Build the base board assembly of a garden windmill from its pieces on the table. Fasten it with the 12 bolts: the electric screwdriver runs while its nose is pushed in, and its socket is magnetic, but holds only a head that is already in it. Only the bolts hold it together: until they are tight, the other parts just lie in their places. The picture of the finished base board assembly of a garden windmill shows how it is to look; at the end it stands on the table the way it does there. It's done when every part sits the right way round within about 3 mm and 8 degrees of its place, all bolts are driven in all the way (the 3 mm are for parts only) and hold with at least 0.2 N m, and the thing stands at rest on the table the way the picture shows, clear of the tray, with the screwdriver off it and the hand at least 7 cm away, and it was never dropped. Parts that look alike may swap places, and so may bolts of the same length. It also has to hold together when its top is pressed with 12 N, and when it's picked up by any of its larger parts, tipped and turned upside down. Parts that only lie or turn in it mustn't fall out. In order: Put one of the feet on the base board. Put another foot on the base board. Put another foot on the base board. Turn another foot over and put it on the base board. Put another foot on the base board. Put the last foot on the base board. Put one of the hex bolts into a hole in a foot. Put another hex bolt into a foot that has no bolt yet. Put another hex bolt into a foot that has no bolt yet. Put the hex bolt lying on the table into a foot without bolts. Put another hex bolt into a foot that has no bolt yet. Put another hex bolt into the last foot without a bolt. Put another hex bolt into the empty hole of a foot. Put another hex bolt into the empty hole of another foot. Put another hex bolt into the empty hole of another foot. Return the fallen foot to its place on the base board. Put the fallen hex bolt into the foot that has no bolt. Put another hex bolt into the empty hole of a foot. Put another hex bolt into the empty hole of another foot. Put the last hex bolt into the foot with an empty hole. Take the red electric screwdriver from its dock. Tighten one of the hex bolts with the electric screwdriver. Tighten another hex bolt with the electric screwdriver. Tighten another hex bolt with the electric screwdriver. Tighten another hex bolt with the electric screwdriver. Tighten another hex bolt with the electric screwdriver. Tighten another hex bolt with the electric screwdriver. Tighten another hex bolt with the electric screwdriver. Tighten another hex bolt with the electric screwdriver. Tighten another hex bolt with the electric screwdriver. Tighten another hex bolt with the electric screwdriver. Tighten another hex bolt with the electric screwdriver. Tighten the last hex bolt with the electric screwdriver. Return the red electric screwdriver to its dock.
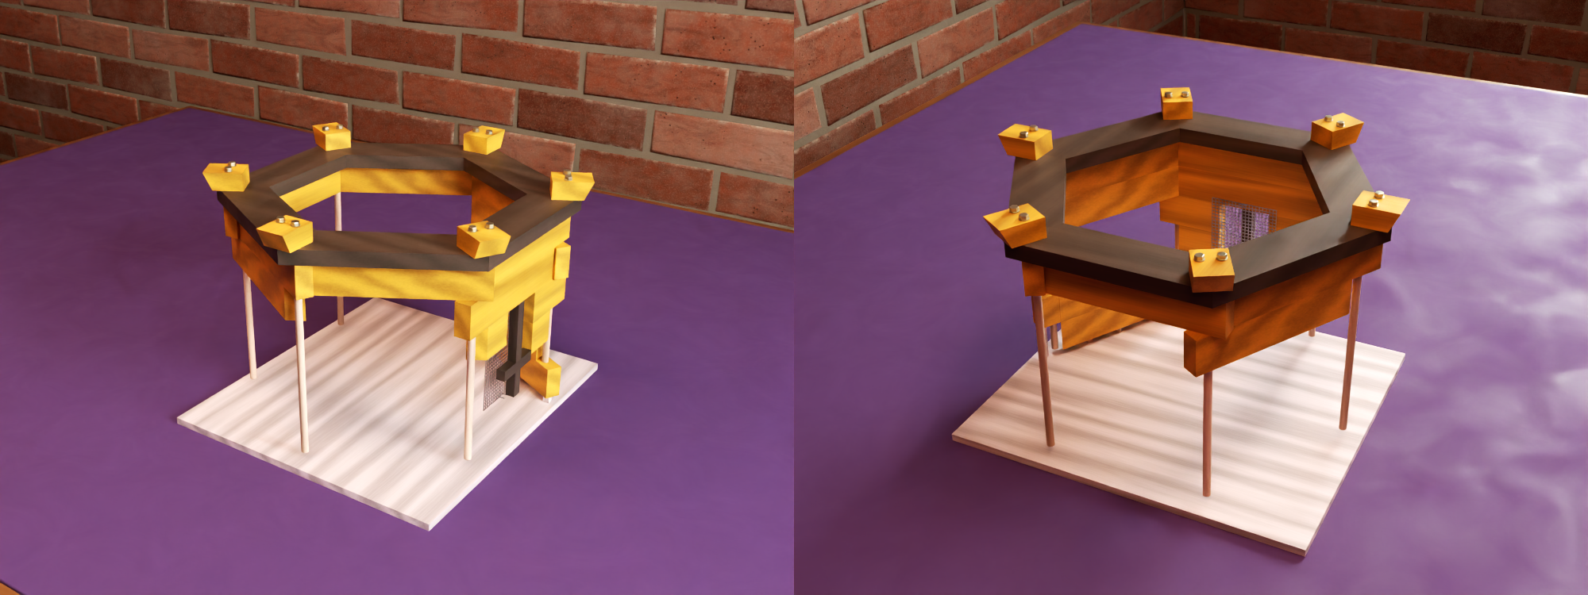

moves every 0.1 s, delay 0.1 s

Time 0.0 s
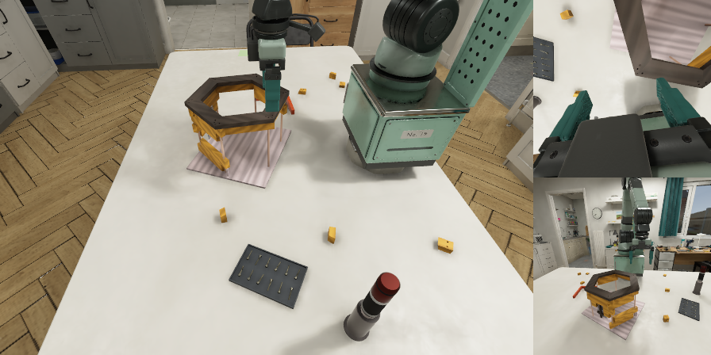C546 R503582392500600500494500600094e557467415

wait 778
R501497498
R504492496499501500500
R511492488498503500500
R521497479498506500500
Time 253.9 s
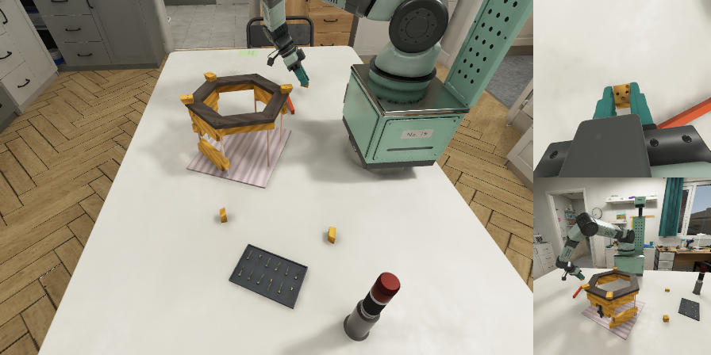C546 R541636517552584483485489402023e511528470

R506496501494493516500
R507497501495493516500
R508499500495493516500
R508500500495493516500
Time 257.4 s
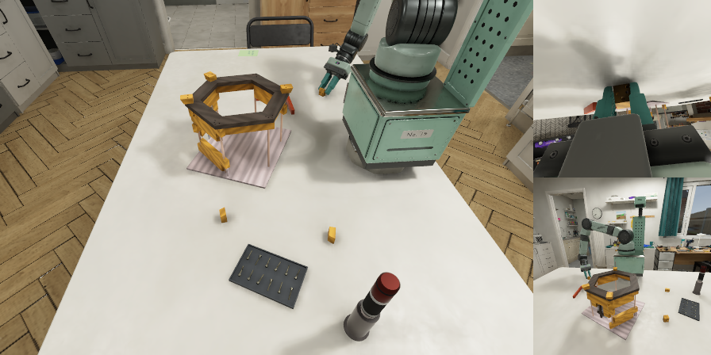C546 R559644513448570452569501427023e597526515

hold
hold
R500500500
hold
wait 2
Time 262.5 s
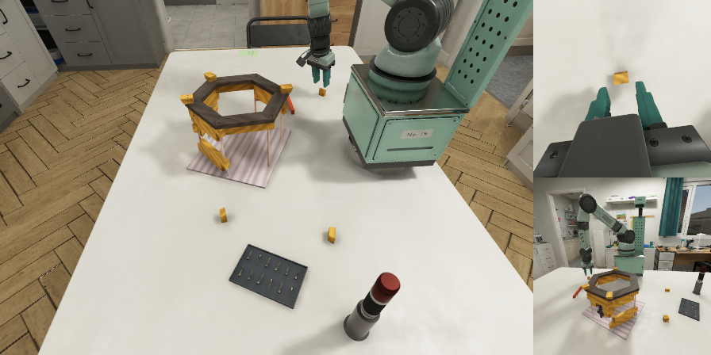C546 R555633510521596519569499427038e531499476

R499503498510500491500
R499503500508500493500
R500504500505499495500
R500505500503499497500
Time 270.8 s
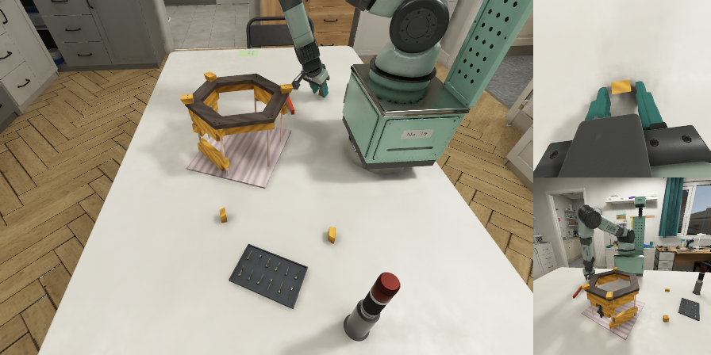C546 R556645511537586534568500427038e511520465

hold
hold
R500500500500501500462
hold
R500500500500500500500
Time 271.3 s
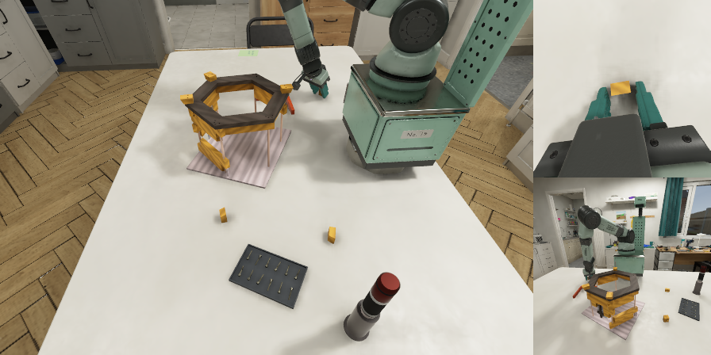C546 R556645511537586534568500426038e511520465

hold
hold
hold
hold
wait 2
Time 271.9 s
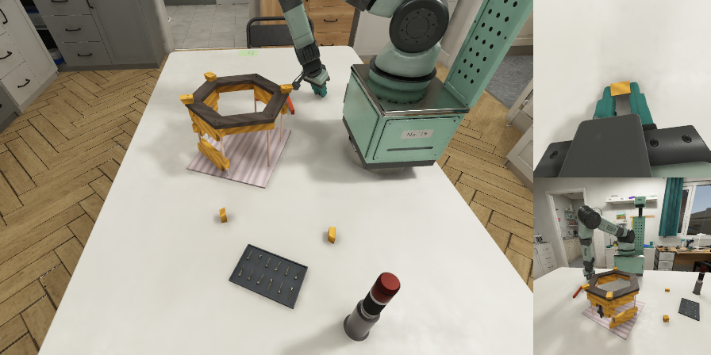C546 R556645511537586534568500426023e511520465

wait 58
R500496499
R499489499
R497481498498499502500
R495475496495498505500
R490470492491497507500
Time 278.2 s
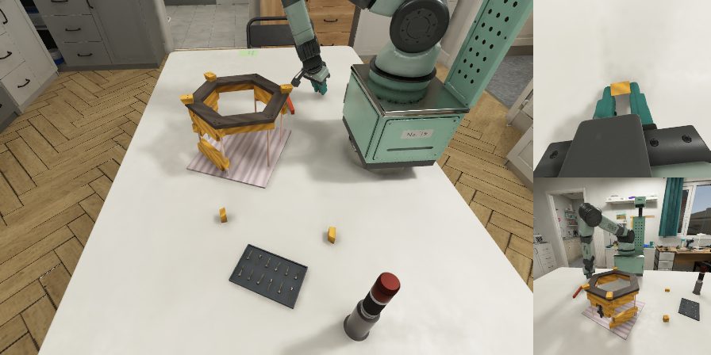C546 R556640511535587534568501427023e512515464

R484467489488496509500
R480467487487495510500
R478468486486495511500
R476471485486495511500
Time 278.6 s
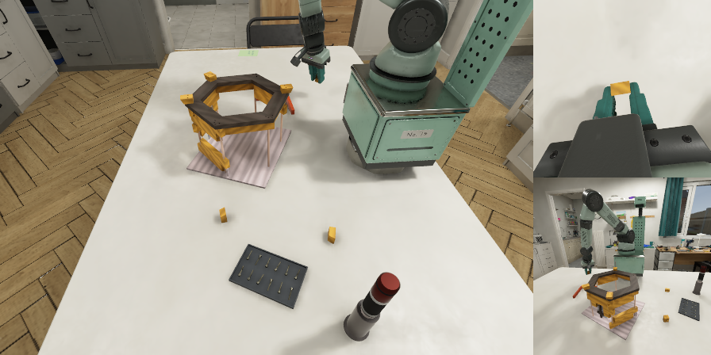C546 R549626506521595521573499431023e526495464

R472472485485495511500
R469473485485495510500
R467473483485495510500
R467474481486495510500
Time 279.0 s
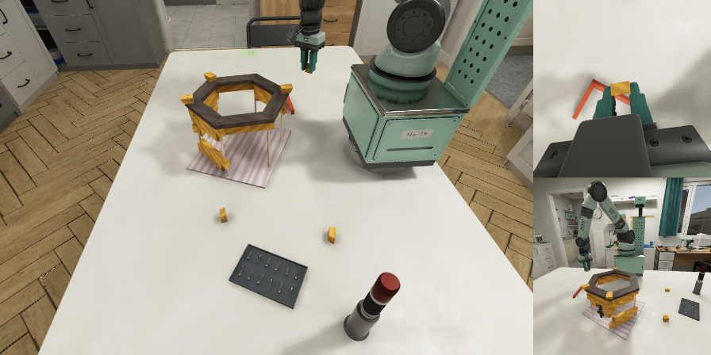C546 R535612499502600498579497438023e541481461

R466475480485495510500e517490501
R467475478485495509500
R469476476485495509500
R470478475485495509500
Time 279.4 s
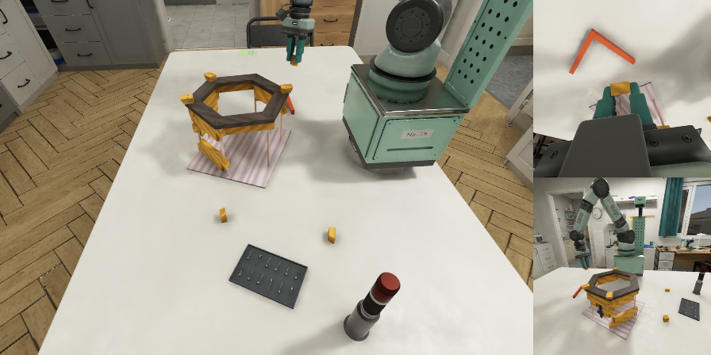C546 R522602491491597479583496445023e546478461

R471481474484495509500
R474483472484495509500
R475485471485495509500
R475486471485495509500
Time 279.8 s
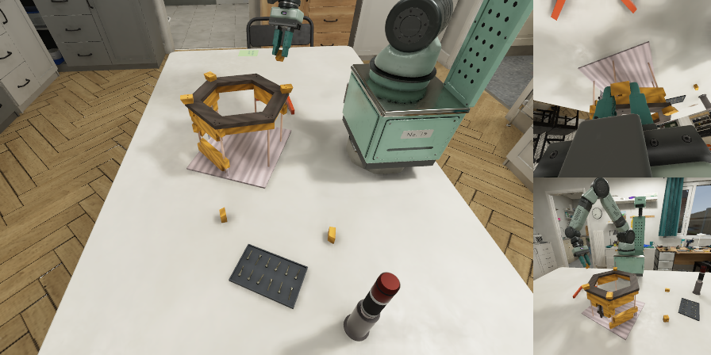C546 R510593479480588456588496453023e548477462

R477487473484496508500
R478489474484496508500
R480492475484495508500
R482497479484495508500
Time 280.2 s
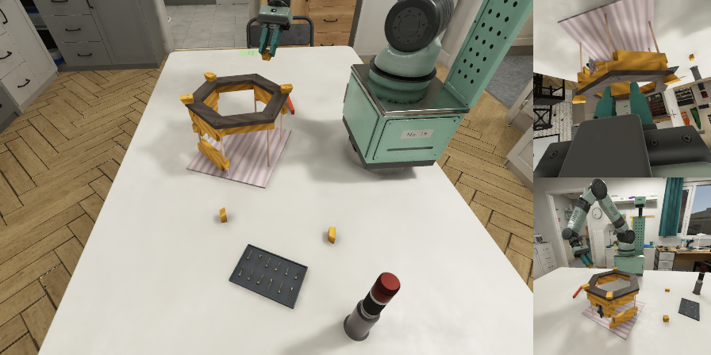C546 R499587467474572436592497460023e546480466

R484502483485496507500
R488507488488498506500
R493513491492498504500
R496516495496499502500
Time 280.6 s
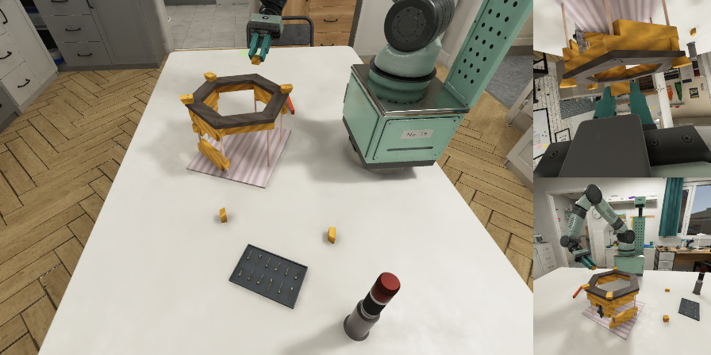C546 R492588459472554421594500466023e541488473

R498514499
R499510500
R500505500500500500500
hold
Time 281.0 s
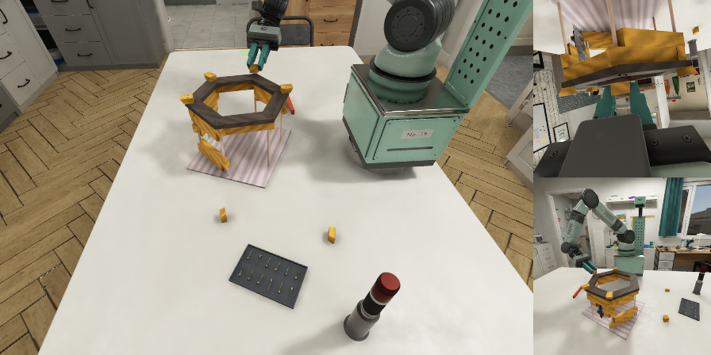C546 R491594458471550418594500467023e537494477

hold
hold
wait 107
R500501499500499500500
R500503499
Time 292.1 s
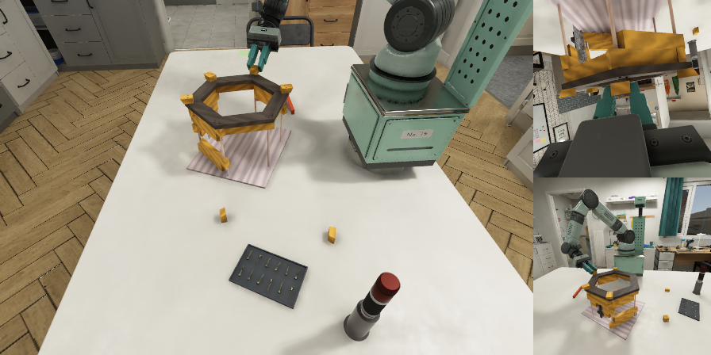C546 R491594458471550418594500467023e537494477

hold
R500502500
R500502500
R501502500
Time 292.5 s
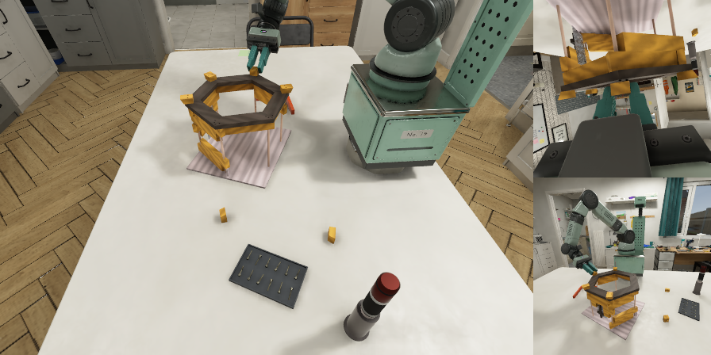C546 R491595458472550418595500468023e537495477

R501502500
R500502500
hold
hold
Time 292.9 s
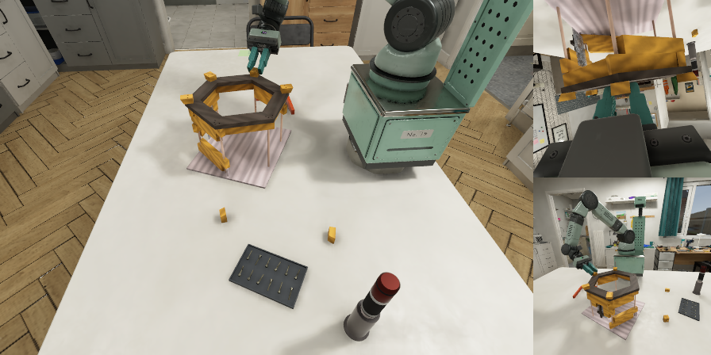C546 R491596458472550418595500468023e537495478

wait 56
R500500500500500500515
R500500500500500500510
hold
hold
hold
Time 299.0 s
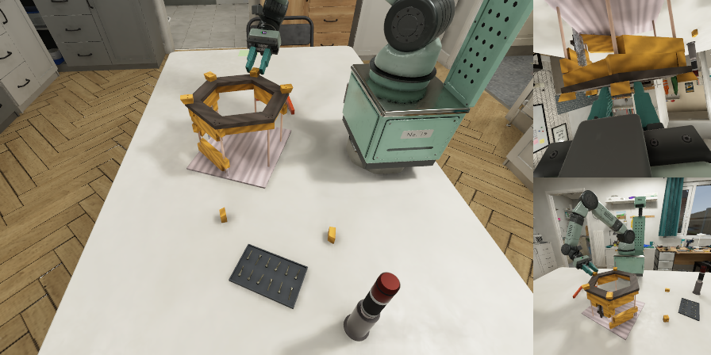C546 R491596458472550418595500468033e536495478

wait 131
R501498502
R502492505
R503484508
R503475511501499500500
R503470508502496503500
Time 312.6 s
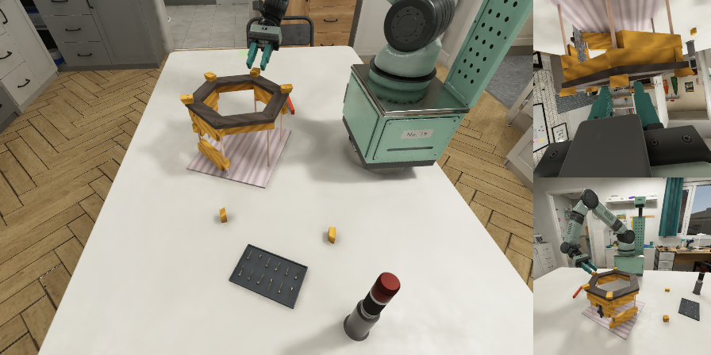C546 R492592460472550418595500468033e538493477

R501472498505491507500
R499475488507488509500
R499478481508487509500
R499482478508487509505
